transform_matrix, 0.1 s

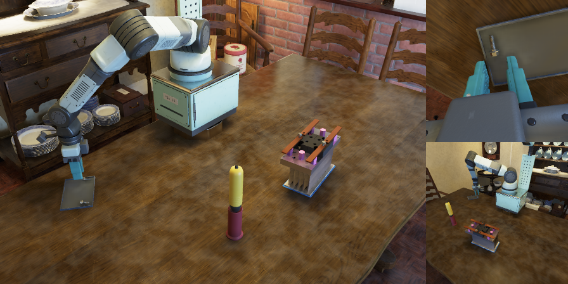R -41 -507 40, 0 0 -100, 79 -62 0, 26. Camera 1024 -1010 877, -57 61 -55, 73 68 0
matrix: 0.617 0.787 0.003 -0.041 0.787 -0.617 -0.001 -0.507 0.001 0.003 -1.000 0.040; gripper: 0.026

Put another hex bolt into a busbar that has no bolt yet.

matrix: 0.617 0.787 0.003 -0.041 0.787 -0.617 -0.001 -0.507 0.001 0.003 -1.000 0.039
